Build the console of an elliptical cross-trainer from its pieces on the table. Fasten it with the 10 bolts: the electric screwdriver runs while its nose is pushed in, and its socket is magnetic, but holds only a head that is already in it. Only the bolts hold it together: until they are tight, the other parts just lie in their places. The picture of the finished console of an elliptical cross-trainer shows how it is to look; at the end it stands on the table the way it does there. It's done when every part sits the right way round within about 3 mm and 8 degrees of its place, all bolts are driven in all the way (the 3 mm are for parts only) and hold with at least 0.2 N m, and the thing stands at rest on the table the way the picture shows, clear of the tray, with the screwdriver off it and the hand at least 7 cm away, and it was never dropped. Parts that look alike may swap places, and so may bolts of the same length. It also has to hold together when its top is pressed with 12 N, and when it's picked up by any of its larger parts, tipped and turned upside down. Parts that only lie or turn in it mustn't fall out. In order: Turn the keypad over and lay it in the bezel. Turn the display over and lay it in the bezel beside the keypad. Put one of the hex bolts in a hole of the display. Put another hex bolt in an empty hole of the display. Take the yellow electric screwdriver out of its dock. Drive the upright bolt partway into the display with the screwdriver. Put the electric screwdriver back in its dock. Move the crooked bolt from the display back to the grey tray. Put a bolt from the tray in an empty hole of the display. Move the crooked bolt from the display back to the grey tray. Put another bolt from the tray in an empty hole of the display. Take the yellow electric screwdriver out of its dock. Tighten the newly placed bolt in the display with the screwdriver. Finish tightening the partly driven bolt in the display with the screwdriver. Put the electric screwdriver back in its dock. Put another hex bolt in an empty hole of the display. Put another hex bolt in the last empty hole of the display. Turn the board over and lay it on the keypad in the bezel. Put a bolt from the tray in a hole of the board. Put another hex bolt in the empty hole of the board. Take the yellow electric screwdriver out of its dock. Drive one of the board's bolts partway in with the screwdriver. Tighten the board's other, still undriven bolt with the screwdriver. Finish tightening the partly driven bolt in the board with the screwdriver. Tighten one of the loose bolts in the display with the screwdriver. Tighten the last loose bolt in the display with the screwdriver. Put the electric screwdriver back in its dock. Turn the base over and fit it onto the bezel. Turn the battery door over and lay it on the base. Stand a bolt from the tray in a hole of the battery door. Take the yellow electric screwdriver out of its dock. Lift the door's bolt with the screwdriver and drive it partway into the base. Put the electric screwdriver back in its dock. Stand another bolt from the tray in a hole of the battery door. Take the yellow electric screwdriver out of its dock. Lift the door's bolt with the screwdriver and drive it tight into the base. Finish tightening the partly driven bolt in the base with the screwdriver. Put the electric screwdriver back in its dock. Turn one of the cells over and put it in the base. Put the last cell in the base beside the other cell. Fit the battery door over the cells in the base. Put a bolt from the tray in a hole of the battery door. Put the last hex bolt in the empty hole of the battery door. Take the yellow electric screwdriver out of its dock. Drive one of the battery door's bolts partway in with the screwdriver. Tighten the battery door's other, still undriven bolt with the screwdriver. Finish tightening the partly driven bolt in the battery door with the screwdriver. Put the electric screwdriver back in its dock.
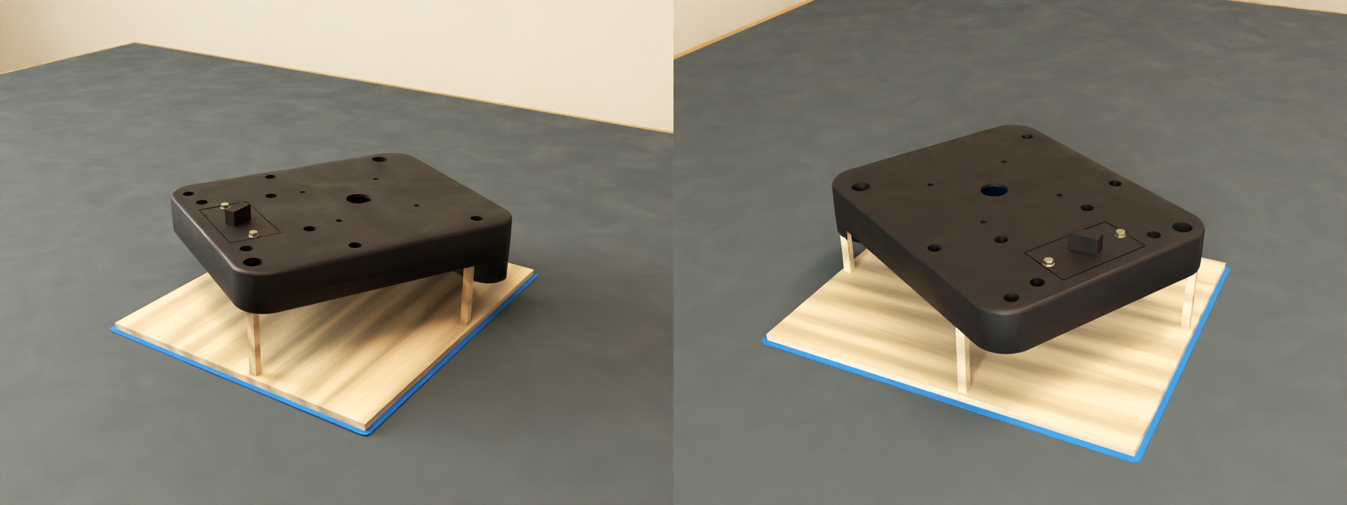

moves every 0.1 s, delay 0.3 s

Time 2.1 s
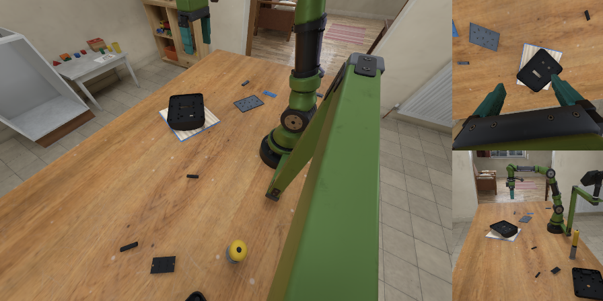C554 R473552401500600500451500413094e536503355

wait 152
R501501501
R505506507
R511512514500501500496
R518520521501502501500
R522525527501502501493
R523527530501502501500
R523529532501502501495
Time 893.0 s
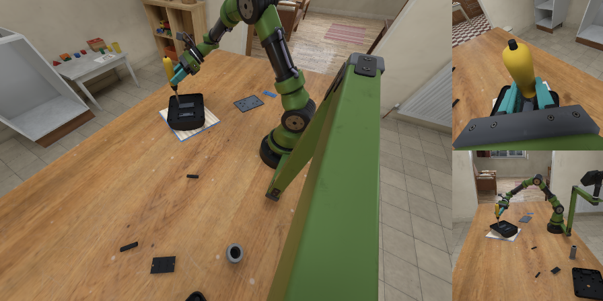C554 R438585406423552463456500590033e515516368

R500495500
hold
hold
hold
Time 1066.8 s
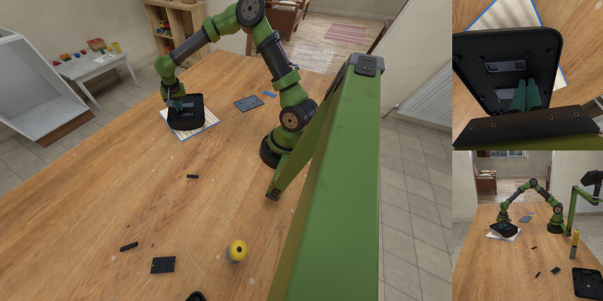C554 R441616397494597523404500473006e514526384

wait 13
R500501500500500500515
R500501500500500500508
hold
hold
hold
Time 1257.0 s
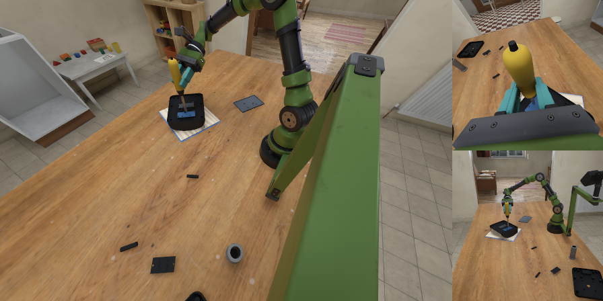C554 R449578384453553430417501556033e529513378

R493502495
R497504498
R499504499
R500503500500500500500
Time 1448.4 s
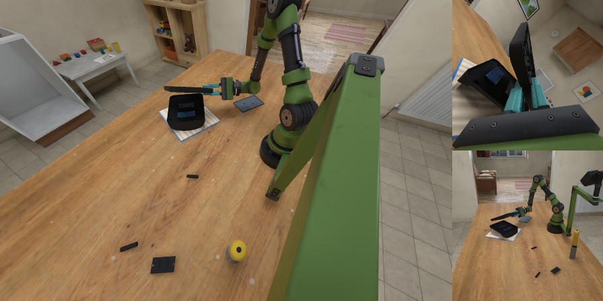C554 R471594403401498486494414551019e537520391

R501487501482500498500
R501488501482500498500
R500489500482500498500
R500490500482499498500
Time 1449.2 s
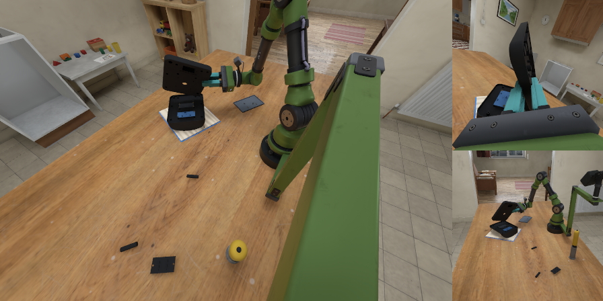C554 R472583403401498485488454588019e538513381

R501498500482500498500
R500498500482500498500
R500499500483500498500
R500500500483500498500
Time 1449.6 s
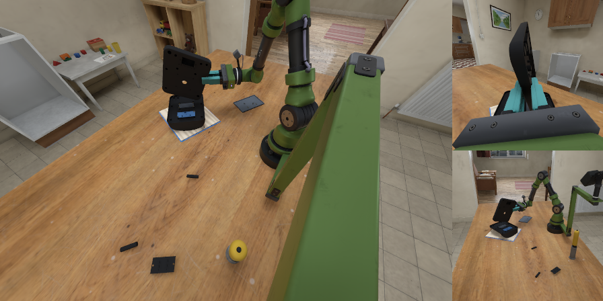C554 R472581403401499486486480597019e538511379

R500501500482499498500
R499501500482499498500
R499502500482500497500
R499504500483500497500
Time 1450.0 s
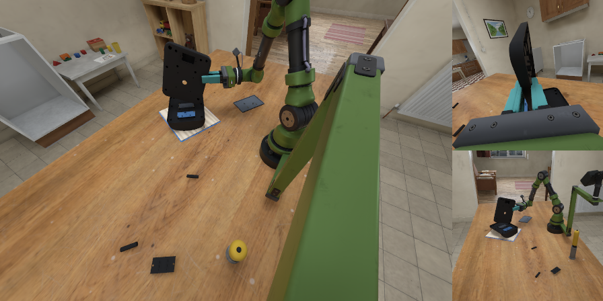C554 R472581403401499486486507599019e538511378

R500505500483500498500
R500507500482500498500
R500508500482500497500
R500509500483500498500
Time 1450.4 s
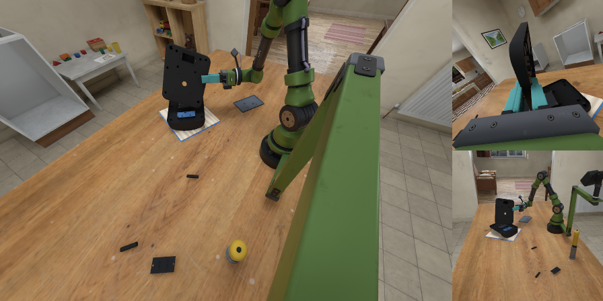C554 R472582402401499485486534593019e536512379

R500509500483500498500
R500510500482500497500
R500511500482500497500
R500512500482500498500
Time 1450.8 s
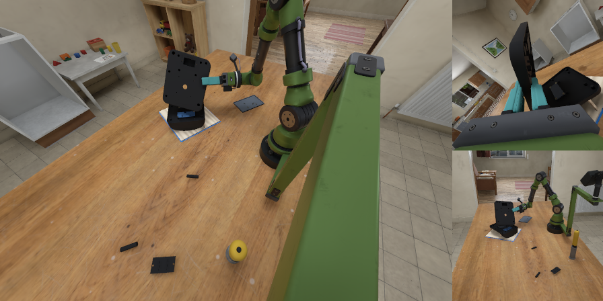C554 R472585403401499486488559580019e534514382

R500513500483500498500
R500514500483500498500
R500515500482500498500
R500516499482500498500
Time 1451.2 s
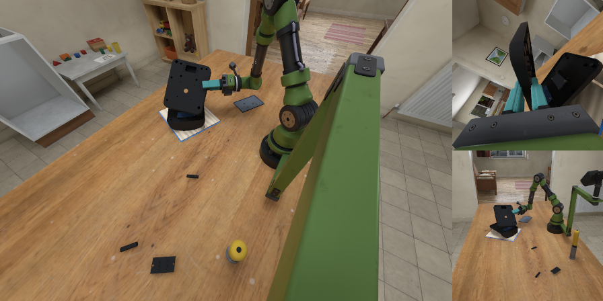C554 R472590403401500486491579561019e532517385

R500518499483500497500
R499518500483500497500
R499517500482500498500
R500517499482500498500
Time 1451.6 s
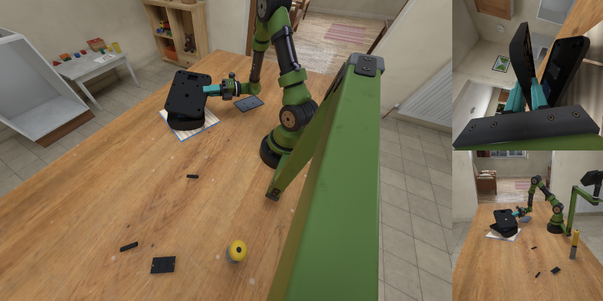C554 R472597402401499486494593537019e529522390

R501517499485500498500
R500517500489500498500
R500515500494500499500
R500511500
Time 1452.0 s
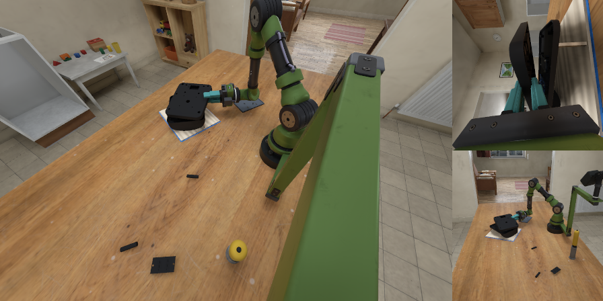C554 R472605402401500486498599511019e526529395

R501509500
R501506500
R501503500
R500501500500500499500
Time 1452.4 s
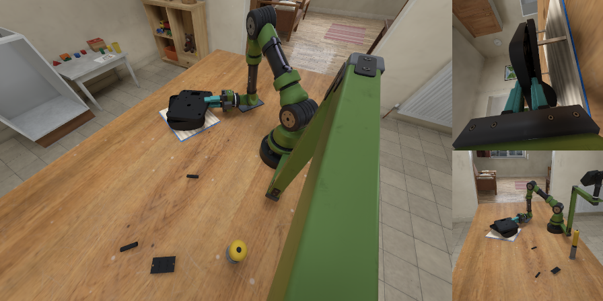C554 R472611402401498486498600500019e525535400

hold
hold
hold
hold
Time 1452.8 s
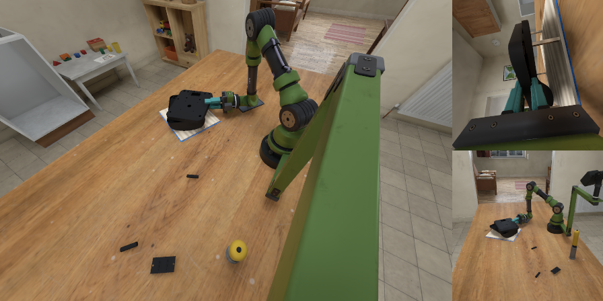C554 R472613402401500486500600499018e524536400

hold
hold
R500500500500500500515
hold
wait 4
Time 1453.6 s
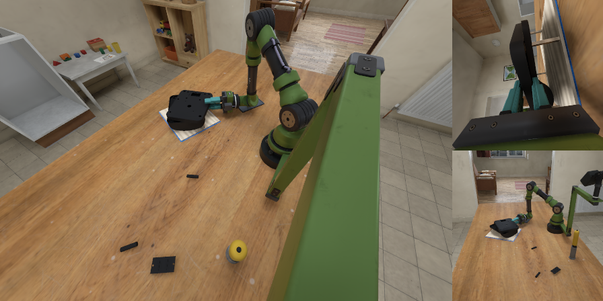C554 R472613402401500486500600499030e524536400

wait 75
R504501501
R512501502
R518500502501499500500
R521498502502498500500
R519496500505495501503
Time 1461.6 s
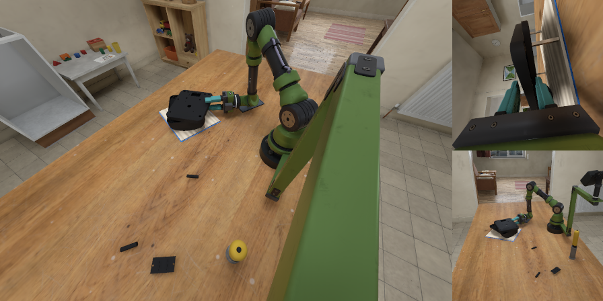C554 R473613402401500486500600500033e524536400

R513492498509491502500
R507489496513489503500
R504489495514488504500
R503489494513487504503
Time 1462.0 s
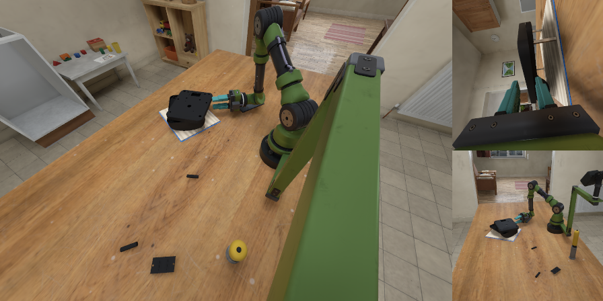C554 R482612403402500480499600505033e531535403

R503489495513487503495
R503489496513488504500
R503489496513488504500
R503490495513488504504
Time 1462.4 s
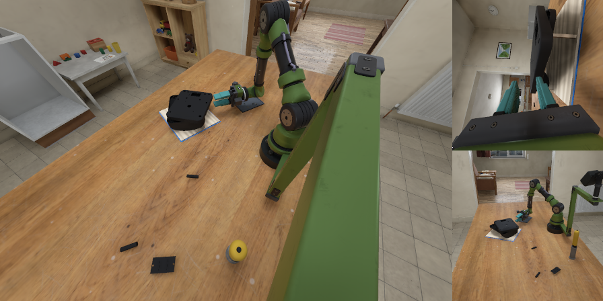C554 R483607401407501462491597525036e535532402

R503492495513488505500
R502493495513488505500
R502493496513488505500
R502494497513488506500
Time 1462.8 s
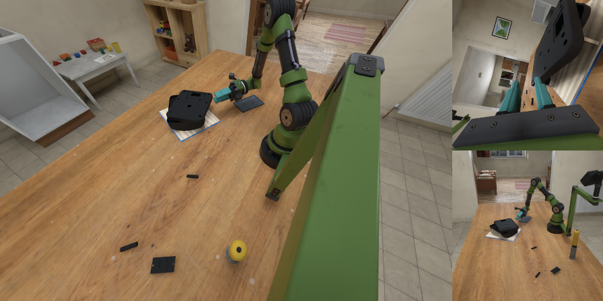C554 R485602398417505445477588542030e537528399

R502495498512488506500
R502495498512488506503
R502495498513488506500
R501495498512488506500
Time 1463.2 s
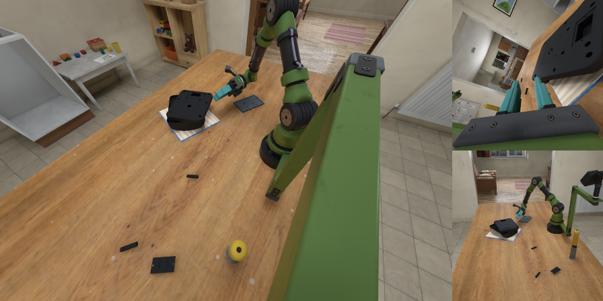C554 R486600397426510433463577552030e538526398

R501496498512488506500
R501496498512488507495
R501496499512488507500
R501497500512489507500
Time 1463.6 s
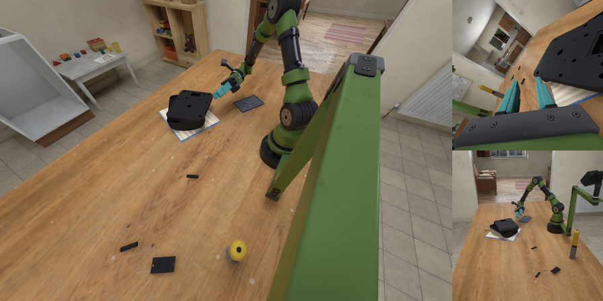C554 R486597396438517423447562557033e539525397

R500497501512488507504
R499497501511488507500
R499497501511488507500
R499497501511488507500
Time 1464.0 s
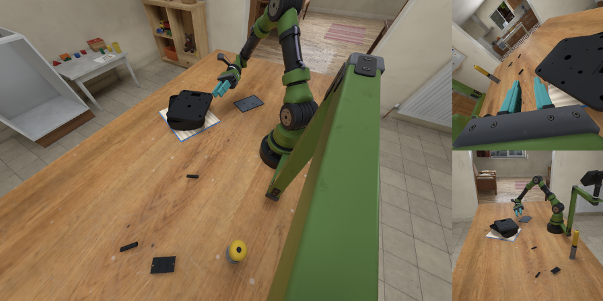C554 R487596396450527417431545556027e539524396

R499498501511487507500
R498499502511487508500
R498499503511488508500
R498500503511488507500
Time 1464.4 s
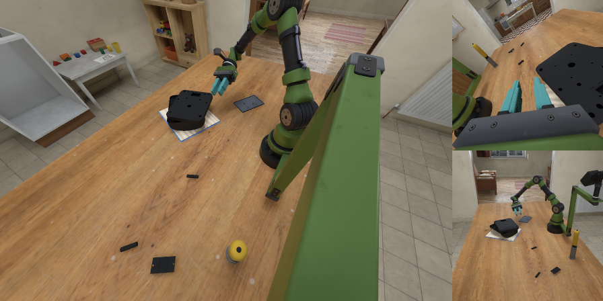C554 R487595396463536415417528548027e538523395

R497500504511487507500
R496499504511487508503
R497500504510487507500
R497500504510487507500
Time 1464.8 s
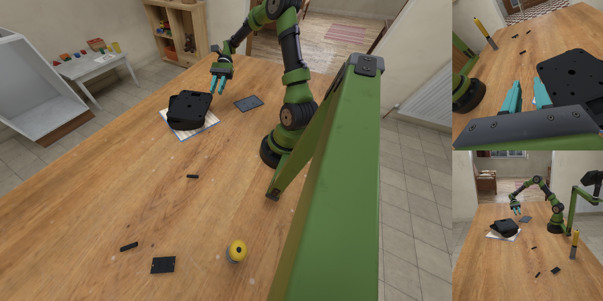C554 R486594398475547416406510534027e537523394

R496500505510487508500
R495500506510487508503
R495501506510487507495
R494502507511487507500
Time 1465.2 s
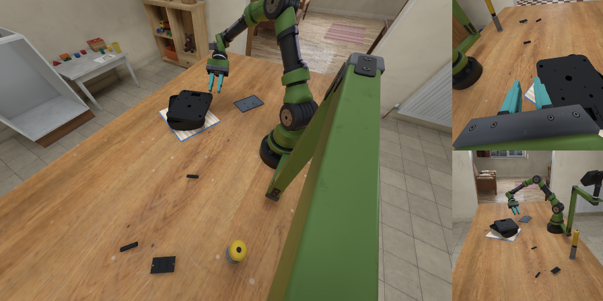C554 R484594399485558420401495514030e536522393

R493503507510486507500
R493503508510486507505
R493503508510486507500
R493502508510486507500
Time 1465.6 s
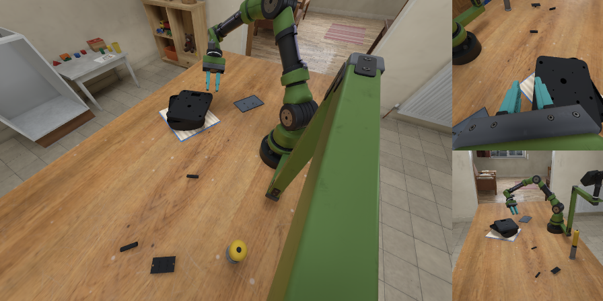C554 R482595402494569428402483492026e534522392

R493502507510487506500
R492502507510486506500
R492503508510486507500
R492503509509486506500
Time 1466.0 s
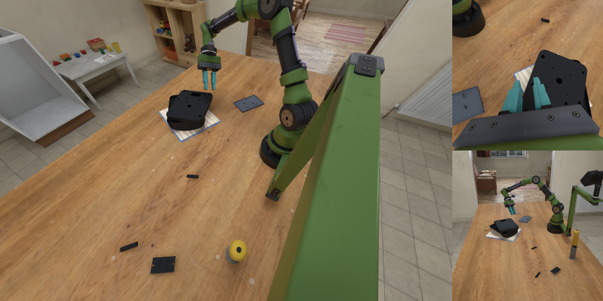C554 R478596406500579439408476468025e531523392

R491503510509486506500
R490504510510485506500
R490504510510485506500
R489504510510486505500
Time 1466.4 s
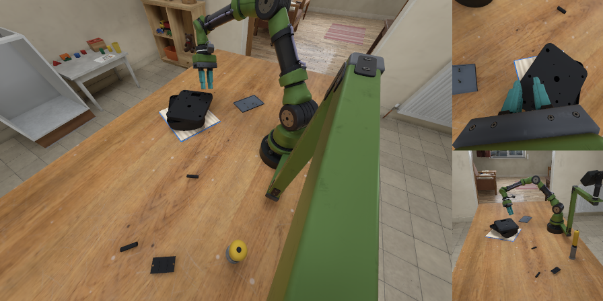C554 R475597409505587451420474446025e529522390

R489505511510486505500
R490506511510486505500
R489506511510485505500
R489507511510485505500
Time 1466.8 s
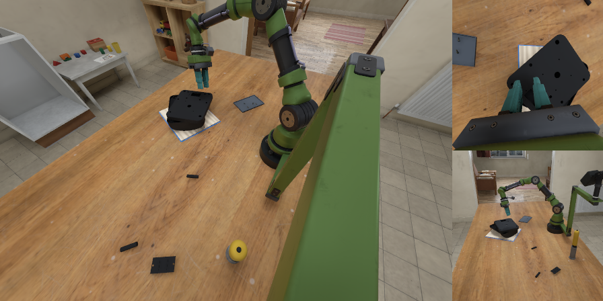C554 R470599415506595468439478424025e526522389

R489508511510486504500
R488508511510486504500
R488507510510486504500
R490506509508488503500
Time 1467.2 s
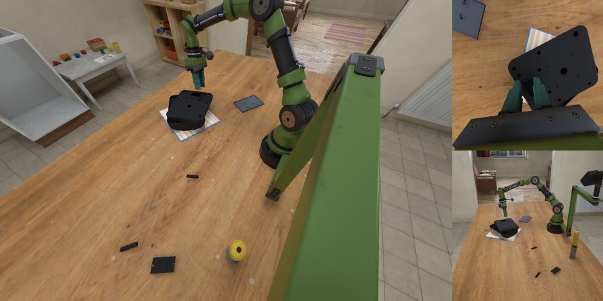C554 R465602419505598482456486411025e525523388

R493504507506492502500
R496503505504495502500
R497501503503496502500
R499501502
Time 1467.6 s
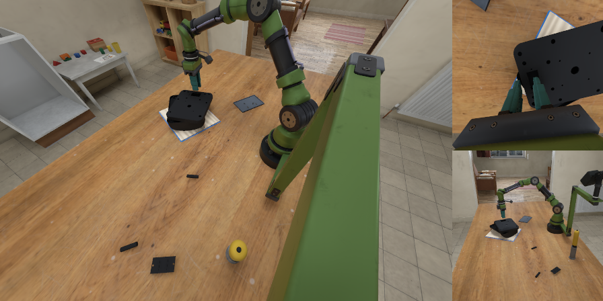C554 R461605423502600496475497403025e523523388

R500501501501499500500
hold
hold
hold
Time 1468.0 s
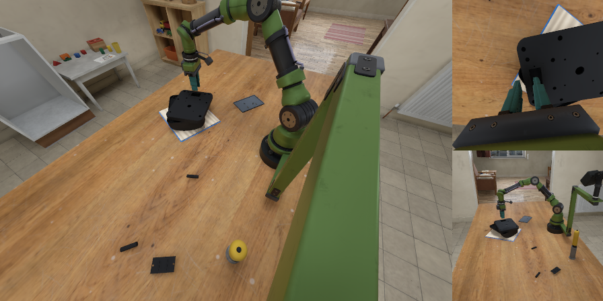C554 R460606424500600500480500402025e523523387

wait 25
R500501500
R500508500
R501514500
R501514499
R500512499
R500509500
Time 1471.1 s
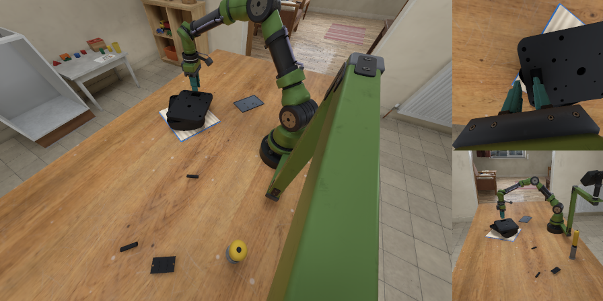C554 R460607425500600500480500402025e523523388

R500506501
R500504500e502503504
R500503500
hold
